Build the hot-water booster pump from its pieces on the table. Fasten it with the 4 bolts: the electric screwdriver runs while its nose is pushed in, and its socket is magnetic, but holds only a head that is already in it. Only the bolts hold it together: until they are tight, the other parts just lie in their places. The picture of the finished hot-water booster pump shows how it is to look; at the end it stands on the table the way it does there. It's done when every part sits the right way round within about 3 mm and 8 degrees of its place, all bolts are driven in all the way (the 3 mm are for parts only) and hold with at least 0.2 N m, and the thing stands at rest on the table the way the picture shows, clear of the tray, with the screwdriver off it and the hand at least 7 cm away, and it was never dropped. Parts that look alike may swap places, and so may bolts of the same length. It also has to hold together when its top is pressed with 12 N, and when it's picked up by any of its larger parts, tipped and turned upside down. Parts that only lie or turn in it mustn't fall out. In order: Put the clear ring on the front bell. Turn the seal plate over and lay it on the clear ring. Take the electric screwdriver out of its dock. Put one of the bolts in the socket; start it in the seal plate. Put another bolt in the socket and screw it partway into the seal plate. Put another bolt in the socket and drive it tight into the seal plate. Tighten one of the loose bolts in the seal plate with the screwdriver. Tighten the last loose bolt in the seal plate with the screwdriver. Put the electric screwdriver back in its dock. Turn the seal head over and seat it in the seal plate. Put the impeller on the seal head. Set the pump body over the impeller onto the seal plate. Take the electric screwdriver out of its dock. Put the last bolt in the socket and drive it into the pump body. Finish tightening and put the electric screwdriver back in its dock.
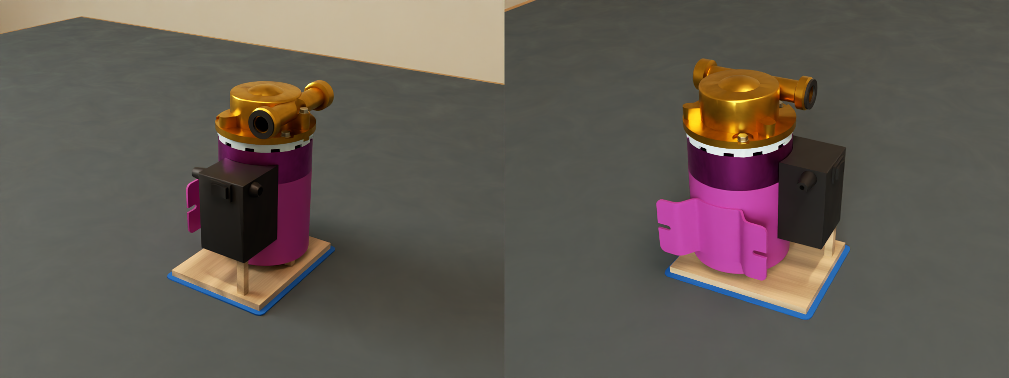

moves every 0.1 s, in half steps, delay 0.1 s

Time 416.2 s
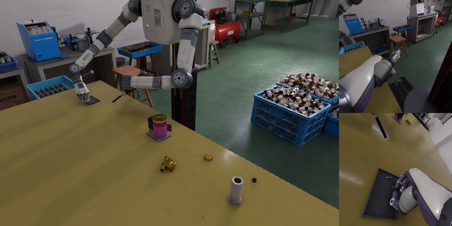C530 R358679596500600498554498416000t518537604i519557607m506543573r490540565l478539559e384594673 L446664604538584539546520413000t566405580i522453581m505456580r488462575l471457574e511618536

R502504499m500500497r500500497
Rt500502500i500497499m500500497r500500497l501500498
R500504500m500500497r500500497l500500498
Rm500500497r500500497l500500498
R500506500t500502501i500497500m500500497r500500497l500500498
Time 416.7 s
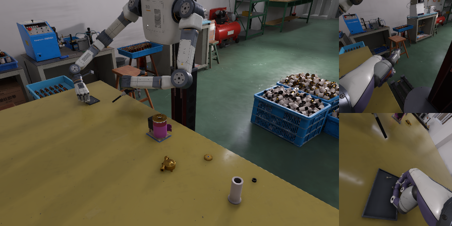C530 R359680596501600498554498416000t518541603i519554606m506543568r490540560l479539555e384594673 L446664604538584539546520413000t566405580i522453581m505456580r488462575l471457574e511618536

Rm500500497l500501498
Rm500500497r500501498l500501498
Rl500501498
R501506502i500497499m500501498r500501498
Rt500502500r500501499l500501499
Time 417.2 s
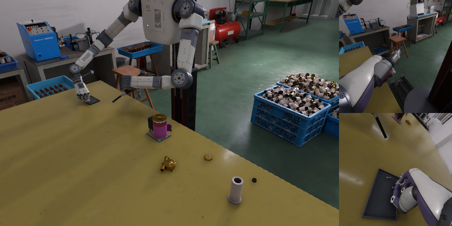C530 R359680596501600498554498416000t518542603i519553606m506544564r490541557l479541552e384594673 L446664604538584539546520413000t566405580i522453581m505456580r488462575l471457574e511618536

Ri501496498
Rm500501499r499502499
hold
R500504500t500501501i500498499
Rt500500502m500499502r500500501l500500501
Rm500499503r500499502l500499502
Rt500501501
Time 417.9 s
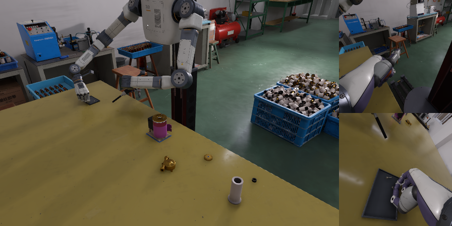C530 R359680596501600498554498416000t518542603i519553606m506544564r490542557l478541552e384594673 L446664604538584539546520413000t566405580i522453581m505456580r488462575l471457574e511618536

Rm500500501r500500501
R501500502t500502500i501497498m500500499r500501499l501501499
R499496502i501496498
R498490501t500503500m500501498r500501498
R500486500l500500499
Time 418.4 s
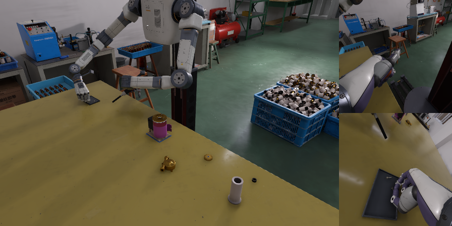C530 R359679596501600498554498416000t518542604i520553606m506544564r490543557l479542552e384594674 L446664604538583539546520413000t566405580i522453581m505456580r488462575l471457574e511618536

R502484499i500496498l500500499
R500500500
Rt501503499
Rt501504499
Ri501495498
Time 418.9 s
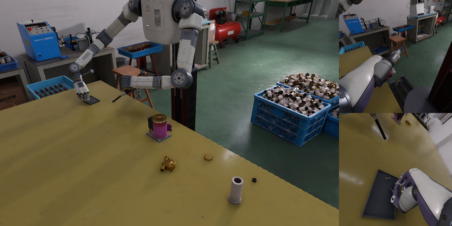C530 R359678596501600498554498416000t518542604i519553607m506545563r490543556l478542551e384593674 L446664604538583539546520413000t566405580i522453581m505456580r488462575l471457574e511618536

hold
hold
hold
R500492500i501496497
R502480499t500499500i500500499m500500503r500499504l501498502
R502472499t500494501i499505500m500499506r500498508l501498505
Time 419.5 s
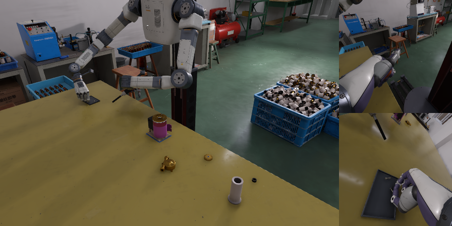C530 R359677596501600498554498416000t518542605i519553607m506545563r490543556l478542551e383593675 L446664604538583539546520413000t566405580i522453581m505456580r488462575l471457574e511618536

R500470500500498500500t500492501i499507500m500497509r500499506l501498508
R498472501m500499505r500499503l500499506
R498478501r500500502
R500486500m500500502r500500502
Rm500500502r500500502l500500501
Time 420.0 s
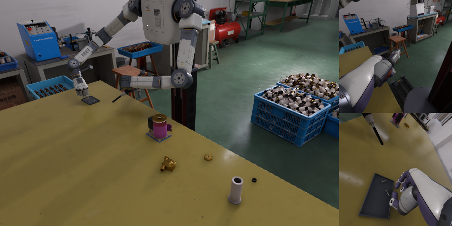C530 R358670596500600498555498416002t518534606i518560607m506543571r490541564l479539559e382590677 L446664604538583539546520413000t566405580i522453581m505456580r488462575l471457574e511618536

Rm500500502
Rm500501502r500499501
Rr500499501
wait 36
R501498502500504500500 L500498500499502504500
R501498504500510500500 L498500499500506506500
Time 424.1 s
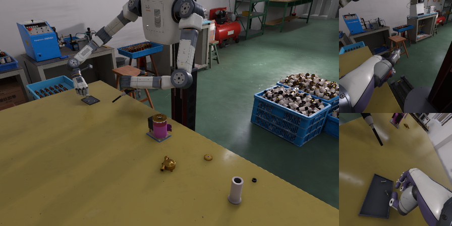C530 R359670596501600498555498416003t518534606i518560608m506544574r490540566l479539560e382590677 L446664604538584539546520413000t566405580i522453581m505456580r488462575l471457574e511618536

R501498504500512500500 L496500499502508508500
R502498501500512500500 L496498499502506506500
R502496499499508498500 L498498499499504504500
hold
hold
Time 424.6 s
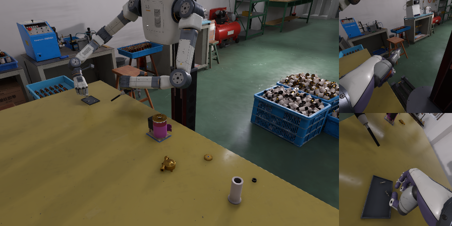C530 R359669596501600498547497412003t518534606i518560608m506544574r490540566l479539560e383589680 L445664603537585538541522411000t566405580i522453581m505456580r488462575l471457574e510617536

L500498500501500502500
hold
hold
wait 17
R501502502
R501516502501500502500
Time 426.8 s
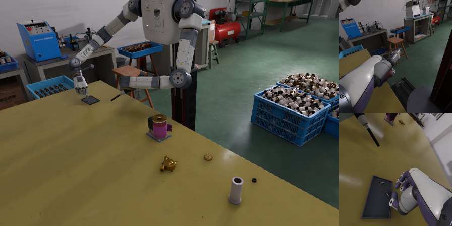C530 R359669596501600498547497412003t518534606i518560608m507544574r490540566l479539560e383589680 L445664604536585539541523412000t566405580i522453581m505456580r488462575l471457574e510617536

R499530502
R500540500
R499540498
R499534498
R499526498
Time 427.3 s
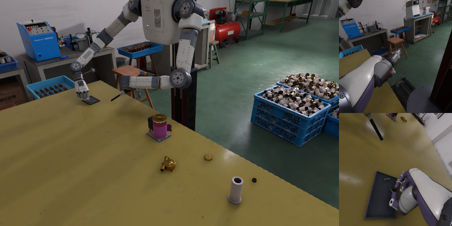C530 R359678596501600498548498412003t518534606i518560608m507544574r490540566l479539560e385594676 L445664603536585539541523412000t566405580i522453581m505456580r488462575l471457574e510617536

R500514500
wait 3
Ri500500501
hold
R500504500i499500501
hold
R498506501i499501501
R498506501t500501500i500499500
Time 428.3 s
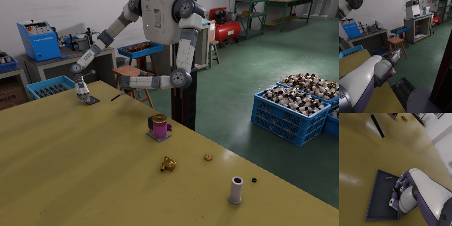C530 R359680596501600497548497412003t518534606i518559608m507544574r490540566l479539560e385594676 L445664604536585539541523412000t566405580i522453581m505456580r488462575l471457574e510617536

R498500501t500503499i500497499m500500499r500500499l500500499
R498502501t500506498i501495498m500500497r500500497l501500497
R498510501t500506497i501495497
R500508500i501496498m500500497r500500497l501501497
R500498500500500500500t500502499m500500497r500500497l501500497
Rt500501500i500499501m500500497r500500497
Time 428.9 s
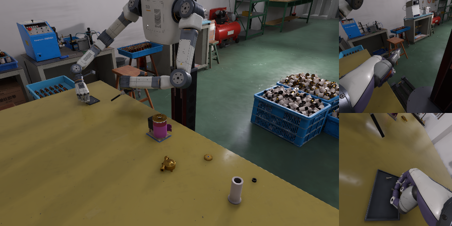C530 R359680596500600498548498412000t518539604i519554604m507544571r490540562l479539556e385595675 L445664604536585539541523412000t566405580i522453581m505456580r488462575l471457574e510617536

Rt501502500i500499501m500500497r500500497l500500498
Rt500501500m500500497r500501497l500501498
Rt500501500i500499501m500500497r500501498
Rt500500501i500500501l500501499
R500504500m500501500r500500501
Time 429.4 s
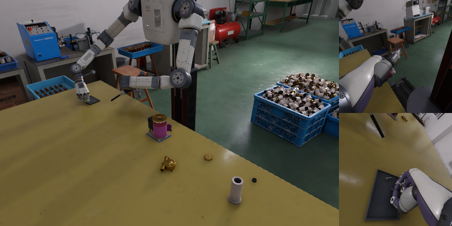C530 R359679596501600498548498412000t518540604i519553606m507544566r490540559l479540553e385595676 L445664604536585539541523412000t566405580i522453581m505456580r488462575l471457574e510617536

Rt500498502i499502502m500500508r500499505l500499505
R500504500t500501500i500499500r500500507l500499506
Rt500503498i500497499m500499504r500500503l500499503
R500506500t501505498m500500497r500501498l500501498
Ri501496498m500500497
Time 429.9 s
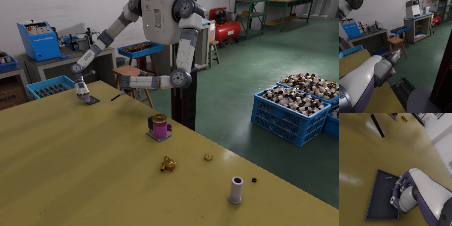C530 R359680596501600497548497412000t518539606i519553607m507544573r490540564l479539558e385595675 L445664604536585539541523412000t566405580i522453581m505456580r488462575l471457574e510617536

Rm500500497r500500497
Rt500505498m500500497r499500497l500501498
Rl500501498
R501506502m500500497r500501497l500501498
Rm500500497l500501498
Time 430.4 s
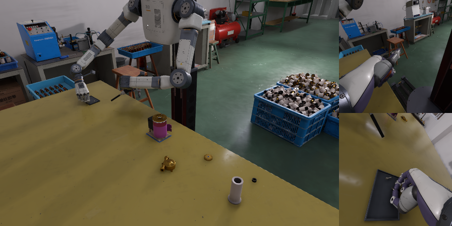C530 R359680596501600497548497412000t518540605i520553606m507544567r490541559l479541554e385595675 L445664604536585539541523412000t566405580i522453581m505456580r488462575l471457574e510617536

Rm500500497r500501498l500501498
Rm500501498
Rm500501498r499501499
hold
Rr500501499
R501502502
R501496502
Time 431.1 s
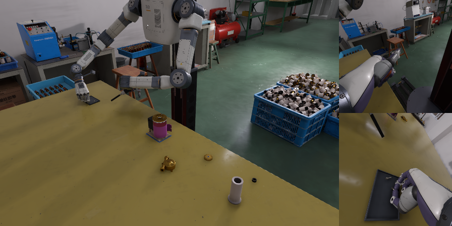C530 R359680596501600497548497412000t518540605i520553607m507545563r490542556l478542551e385595675 L445664604536585539541523412000t566405580i522453581m505456580r488462575l471457574e510617536

R500490500
R500486500i500495498
R500484500
R502486499
R502490499
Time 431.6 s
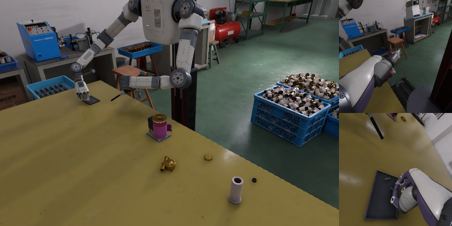C530 R359677596501600498548498412000t517540606i519553607m507545563r490543556l478542551e385594677 L445664604536585539541523412000t566405580i522453581m505456580r488462575l471457574e510617536

Ri501495497
hold
hold
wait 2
R509494493503500495500
R521488486508500490500
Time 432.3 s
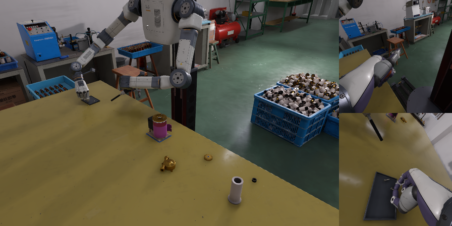C530 R360676596502600498548498412000t517540606i519553607m507545563r490543556l478542551e384593677 L445664604536585539541523412000t566405580i522453581m505456580r488462575l471457574e510617536

R541488476511500480500
R556494468515500473500
R566498461518500468500
R566496455520500467500
R571498456522500467500
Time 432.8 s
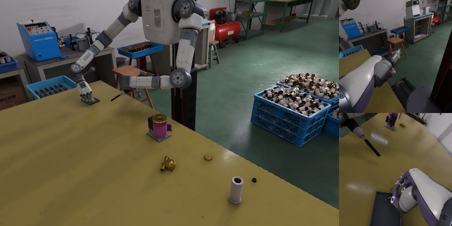C530 R372674589522597510547498412000t517540606i519553607m507545563r490543556l478542551e384595670 L445664604536585539541523412000t566405580i522453581m505456580r488462575l471457574e510617536

R570500460520500467500
R566502461518500468500e508514438
R560504463519502470500
R553506465516502475500
R544512473513500480500
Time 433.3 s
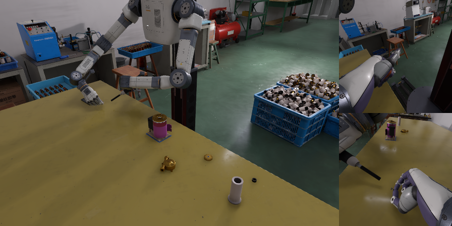C530 R392674578549583526546501411000t517540606i519553607m507545563r490543556l478542551e386600651 L445664604536585539541523412000t566405580i522453581m505456580r488462575l471457574e510617536

R527518484507500488500
R511524493
R500520500
Ri501494496
hold
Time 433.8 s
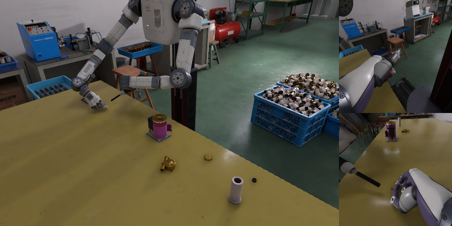C530 R395678576554579529546501411000t517540606i519553607m507545563r490543556l478542551e389602645 L445664604536585539541523412000t566405580i522453581m505456580r488462575l471457574e510617536

R500500500500500500500
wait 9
Rt501504498
hold
L498500499
L489508491498496499500
L479514485497494497500
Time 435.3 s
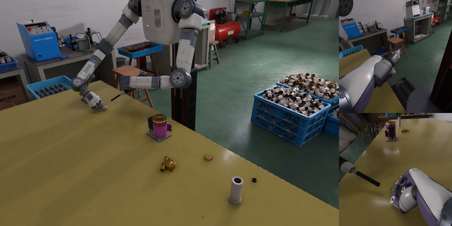C530 R395678576554579529546501411000t518540606i519553607m507545563r490543556l478542551e389602644 L445664603537585539541523412000t566405580i522453581m505456580r488462575l471457574e509617536

L475516484498494499500
L478512487500496500500
L487506491
R500498500 L495500497
hold
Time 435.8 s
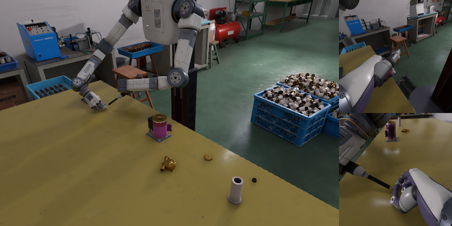C530 R395678576554579529546501411000t518540606i519553607m507545563r490543556l478542551e389602644 L440668600537584540545521413000t566405580i522453581m505456580r488462575l471457574e506617537

R500498500
hold
L499500498
L498500499
L495502497
hold
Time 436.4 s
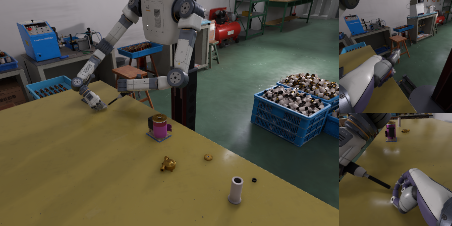C530 R395678576554579529546501411000t518540606i519553607m507545563r490543556l478542551e389602645 L440668600537584540545521413000t566405580i522453581m505456580r488462575l471457574e506617537

L495500497
L495500497
L495502497
L496502499498500501500
hold
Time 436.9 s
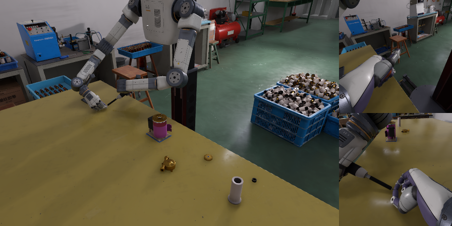C530 R395678576554579529546501411000t518540606i519553607m507545563r490543556l478542551e389602644 L439668600537584540545521413000t566405580i522453581m505456580r488462575l471457574e505617538

L498498499
L497500497
hold
L498500499
L498500499
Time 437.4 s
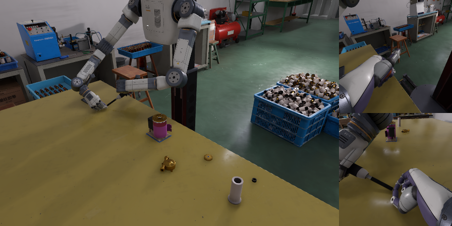C530 R395678576554579529546501411000t518540606i519553607m507545563r490543556l478542551e389602644 L438669599537584539545521413000t566405580i522453581m505456580r488462575l471457574e504617538

hold
Rt501504499 L497498497
L497500497
L497502497
hold
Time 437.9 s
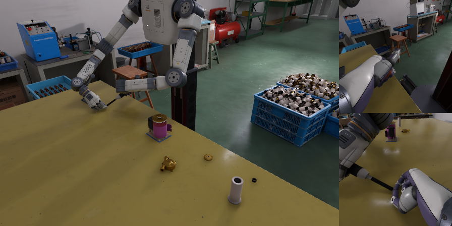C530 R395678576554579529546501411000t517540606i519553608m507545563r490543556l478542551e389602644 L438669599537584539544521413000t566405580i522453581m505456580r488462575l471457574e504617538

L498500499
L496500499
L496498499
L496500499
hold
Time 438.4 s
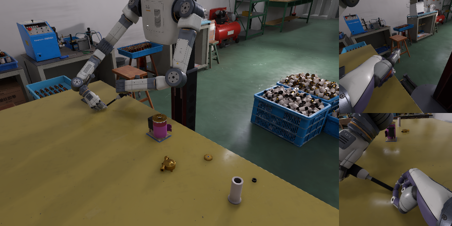C530 R395678576554579529546501411000t517540606i519553608m507545563r490543556l478542551e389602644 L437669599537585539544521413000t566405580i522453581m505456580r488462575l471457574e504617538

L497502497
Ri501494495
L498500494
hold
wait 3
Le510520543
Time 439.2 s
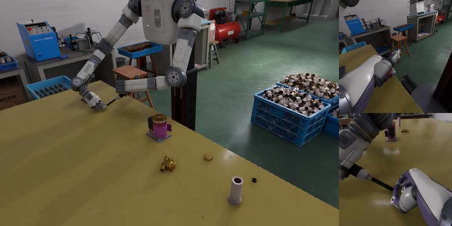C530 R395678576554579529546501411000t517540606i519553608m507545563r490543556l478542551e389602644 L437669599536585539544521413000t566406580i522453581m505456580r488462575l471457574e504617538

hold
hold
hold
L502498499
L507494502
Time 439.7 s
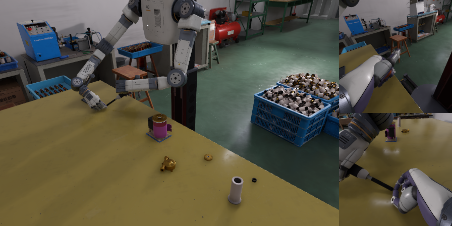C530 R395678576554579528546501411000t517540606i519553608m507545563r490543556l478542551e389602644 L437669599536585539544521413000t566406580i522453581m505456580r488462575l471457574e505619543

Ri502493495 L509492504
L512490505
L512490507
L510492506
L505494505
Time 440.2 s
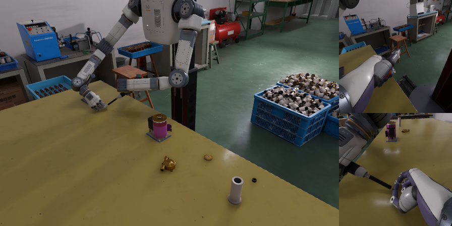C530 R395678576554579529546501411000t518540606i521553607m507545563r490543556l478542551e389602645 L440667600537584539545521413000t566405580i522453581m505456580r488462575l471457574e508620543

hold
Rt500506496i499497499r500501500
hold
hold
Ri500496498
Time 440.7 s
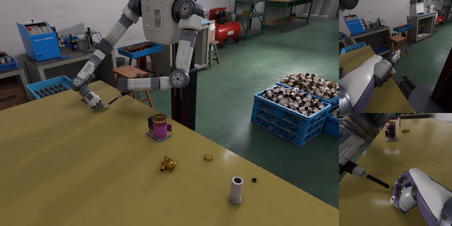C530 R395678576554579529546501411000t517541606i520551606m507545563r490543556l478542551e389602645 L440667601537584539545521413000t566405580i522453581m505456580r488462575l471457574e509620543

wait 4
Rt501502498i500499499m500500502r500499502l501499501
Rt500496500i499505500m499499507r500499503l501497503
Rt500492502i499509501r500498508l500498505
Rt500492502i499509502m500499509r500498507l500499504
Rt500495501l500499503
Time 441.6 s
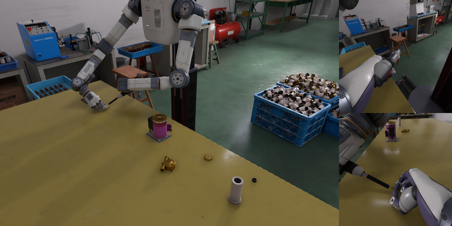C530 R395678576554579529546501411000t517536606i519557607m506544569r490541561l478540555e389602645 L440667601537584539545521413000t566405580i522453581m505456580r488462575l471457574e508620543

Rr500499503l500500502
hold
Rl500500502
hold
Rl501499502 L502496499
Rl501500501 L505492503
L509490504
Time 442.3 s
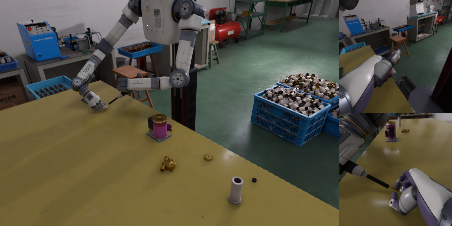C530 R395678576554579529546501411004t517533607i518561608m507543574r490540566l479539559e389602645 L441667601537584539545521413000t566405580i522453581m505456580r488462575l471457574e509620543

L512488507
L514488506
hold
L502496501
hold
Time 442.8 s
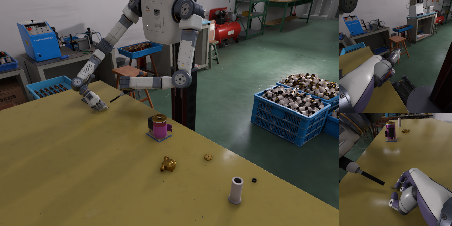C530 R395678576554579529546501411004t517533607i518561608m507543574r490540566l479539559e389602645 L443664602537584539545521413000t566405580i522453581m505456580r488462575l471457574e511620542

hold
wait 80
R500492500t500501499i500498499 L500492500
R500474500499500502500t500504498i500496498m500500499r500501498l500500499 L501478498
R501464502496504509500t501506497i501494497m500500497r500500497l500500497 L509468489
R502468501494508516500t501506498i501495498 L524468475
